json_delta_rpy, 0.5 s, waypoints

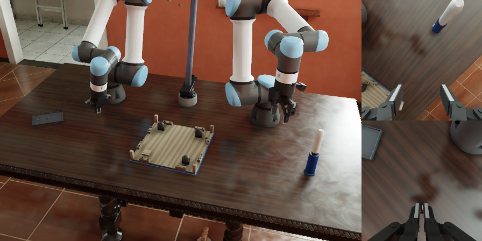R 324 -371 95, -20 -23 -95, -74 68 -1, 6. L 469 469 295, -1 0 -100, 77 64 -1, 63. Camera 1724 401 1075, -80 -20 -56, -25 97 1

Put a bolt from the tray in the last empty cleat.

{"right": {"position": {"x": -6.3, "y": 99.3, "z": -2.5}, "rotation": {"roll": 12.5, "pitch": -10.6, "yaw": 14.3}, "grip": 0.00}, "left": {"position": {"x": 0.2, "y": 0.6, "z": 0.2}, "rotation": {"roll": -0.4, "pitch": -0.3, "yaw": 0.0}}}
